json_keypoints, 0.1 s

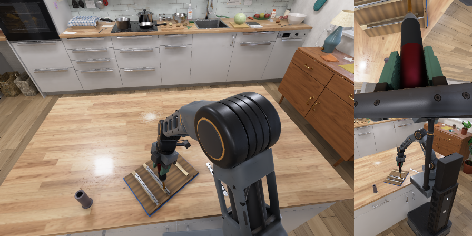R 395 199 221, -16 21 -96, -80 -60 0, 35. Base. Camera 23 161 829, 73 -5 -68, -7 -100 0
{"arm": {"points": [414.0, 173.7, 336.6, 416.8, 215.4, 220.9, 373.3, 182.4, 220.8]}, "base": [0.0, 0.0, 0.000]}

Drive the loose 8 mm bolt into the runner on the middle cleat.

{"arm": {"points": [413.4, 172.9, 337.0, 402.5, 204.1, 221.3, 386.5, 192.0, 221.2]}}
